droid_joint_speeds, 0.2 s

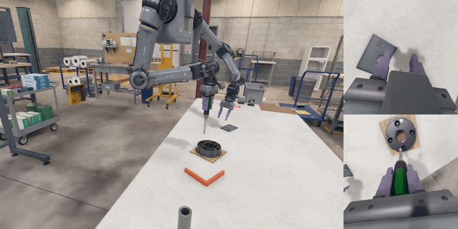R joints -16 9 -26 124 5 -106 -133, 290 -128 249, 0 0 -100, -41 -91 0, 28. L joints 43 45 -92 84 -50 -9 29, 322 218 84, -18 -27 -95, -98 4 17, 44. Torso joints 638. Base. Camera 525 -1080 549, -40 85 -34, 90 43 4

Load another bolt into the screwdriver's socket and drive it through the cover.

[0.00, 0.00, 0.00, 0.00, 0.00, 0.00, 0.00, 1.00, 0.09, 0.01, -0.12, 0.08, 0.06, -0.07, -0.56, 0.53, 0.000, 0.000, 0.000, 0.00]
